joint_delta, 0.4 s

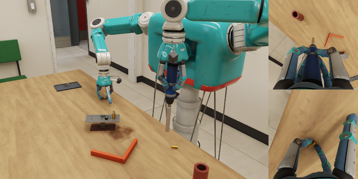R joints 49 76 -77 129 64 -69 82, 310 -320 773, 0 0 -100, 97 -23 0, 15, tips 0 -13 123, 95 0 109, 0 15 124, -96 0 109. L joints 100 73 -81 109 -70 89 56, 430 271 1058, 0 0 -100, 100 0 0, 22, tips 0 15 120, 18 0 121, 0 -20 122, -17 0 122. Torso joints 422. Base. Camera 912 726 1315, -56 -73 -38, -79 61 1

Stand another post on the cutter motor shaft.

R499500499499501501499485t500509496i497500503m500487495r505500504 L501500501499501501500485t500475481i463501469m500539467r538501470 B500500500
